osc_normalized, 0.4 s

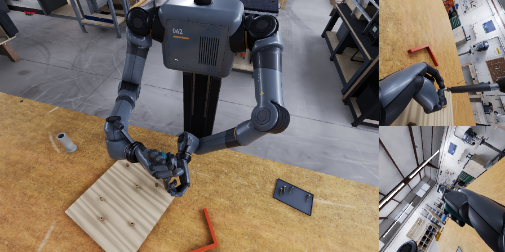R 523 53 1103, -41 89 20, 91 41 8, 0, tips 69 94 79, 25 47 86, 6 42 82, -13 38 76. L 552 5 872, 84 -53 6, -50 -73 46, 0, tips 17 -39 107, 24 -52 109, 6 -44 70, -13 -41 62. Base. Camera 780 136 1542, -63 -15 -76, -25 97 2

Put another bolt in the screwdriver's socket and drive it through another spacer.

[0.002, -0.001, -0.001, 0.000, 0.000, 0.000, 1.00, 0.000, 0.000, 0.000, 0.000, 0.000, 0.000, 0.000, 0.000, 0.000, 0.000, -0.005, -0.011, 0.006, -0.006, 0.005, 0.000, 0.000, 0.000, 1.00, 0.000, 0.000, 0.000, 0.000, 0.000, 0.000, 0.000, 0.000, 0.000, 0.000, 0.000, 0.000, 0.000, 0.000, 0.000]
